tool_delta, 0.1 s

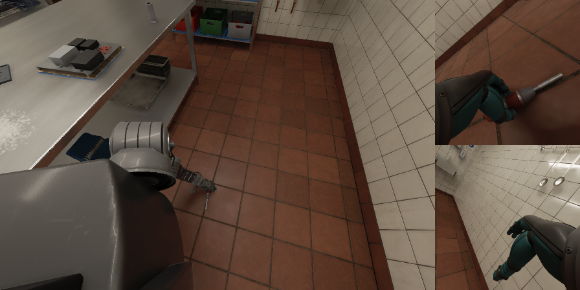R 444 372 -234, 43 87 25, 75 -50 43, 87, tips 15 -4 125, 21 98 125, 3 97 125, -13 98 122. L -66 1133 262, -8 100 3, -98 -9 15, 30, tips 16 -26 124, 23 -71 125, 6 -71 125, -10 -43 56. Base. Head 80 60. Camera 1168, 0 87 50, 100 0 0

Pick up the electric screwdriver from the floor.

R500494510500500500501t500500500m500500500r500500500 L500500512500500500485t501484496i499508498m500506498r500500500 B500500500
